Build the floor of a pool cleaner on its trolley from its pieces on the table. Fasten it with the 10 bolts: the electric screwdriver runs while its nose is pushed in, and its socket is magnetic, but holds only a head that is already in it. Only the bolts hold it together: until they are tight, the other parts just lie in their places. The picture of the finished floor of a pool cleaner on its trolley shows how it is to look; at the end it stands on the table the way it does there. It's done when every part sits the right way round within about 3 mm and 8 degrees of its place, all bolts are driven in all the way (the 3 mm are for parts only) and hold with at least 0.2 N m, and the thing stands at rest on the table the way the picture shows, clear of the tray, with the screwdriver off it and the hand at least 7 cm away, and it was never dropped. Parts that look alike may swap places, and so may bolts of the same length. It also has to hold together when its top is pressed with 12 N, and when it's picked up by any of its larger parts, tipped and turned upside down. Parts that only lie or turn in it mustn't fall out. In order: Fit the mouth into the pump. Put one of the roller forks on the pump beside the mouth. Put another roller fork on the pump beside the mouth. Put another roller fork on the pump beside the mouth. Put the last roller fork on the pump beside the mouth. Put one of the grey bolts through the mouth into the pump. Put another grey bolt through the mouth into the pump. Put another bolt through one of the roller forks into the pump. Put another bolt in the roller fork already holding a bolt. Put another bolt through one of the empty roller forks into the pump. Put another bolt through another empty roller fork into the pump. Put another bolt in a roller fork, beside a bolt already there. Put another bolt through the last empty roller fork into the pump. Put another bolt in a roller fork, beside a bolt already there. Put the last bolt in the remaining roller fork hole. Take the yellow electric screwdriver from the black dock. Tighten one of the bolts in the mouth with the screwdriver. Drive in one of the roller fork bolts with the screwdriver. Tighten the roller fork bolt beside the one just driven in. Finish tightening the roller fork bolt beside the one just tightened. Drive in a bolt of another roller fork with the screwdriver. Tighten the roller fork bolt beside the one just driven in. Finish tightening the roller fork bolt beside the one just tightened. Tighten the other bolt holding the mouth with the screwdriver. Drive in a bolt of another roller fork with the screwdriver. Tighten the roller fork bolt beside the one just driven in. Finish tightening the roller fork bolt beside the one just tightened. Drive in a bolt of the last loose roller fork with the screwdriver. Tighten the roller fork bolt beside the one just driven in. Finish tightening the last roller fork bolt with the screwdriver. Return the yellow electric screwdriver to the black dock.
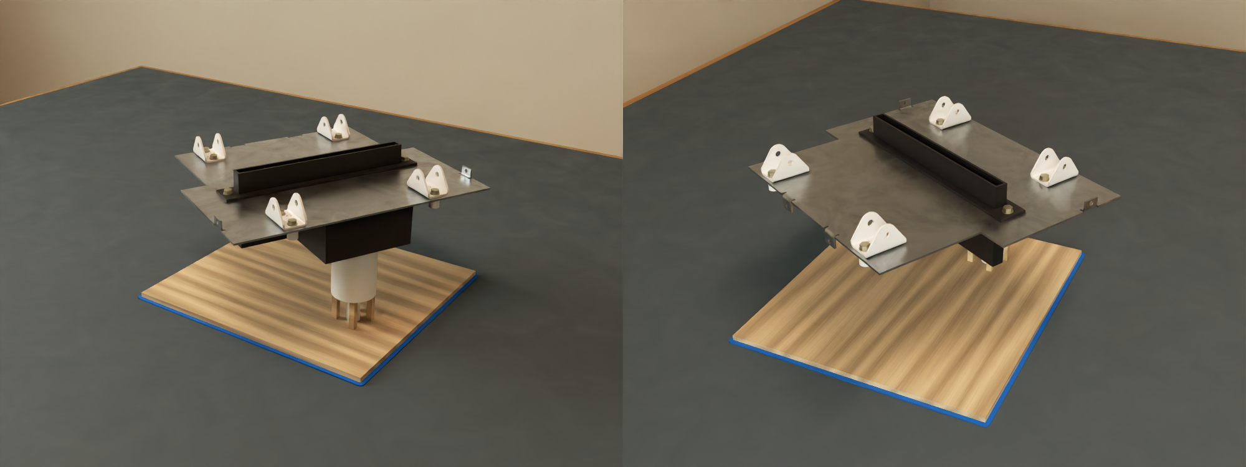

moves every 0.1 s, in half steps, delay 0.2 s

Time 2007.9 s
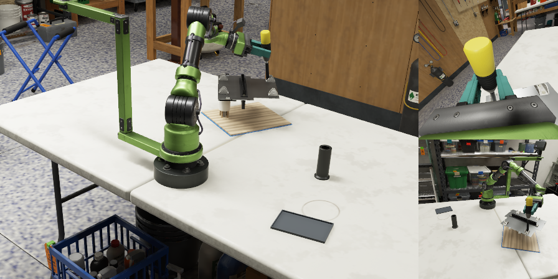C526 R567652764596527505500518402034e502606690

R497502500
R497500500
R501496498
R501494498
R501492498
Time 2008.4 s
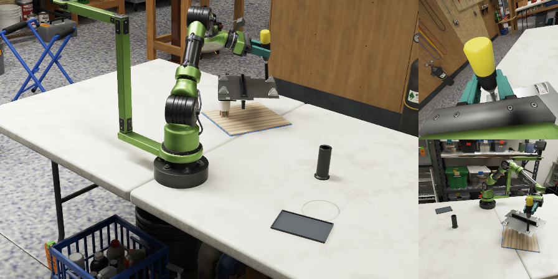C526 R567652764596528506501518402034e502605690

hold
R497500500
R498502499
R501500498
hold
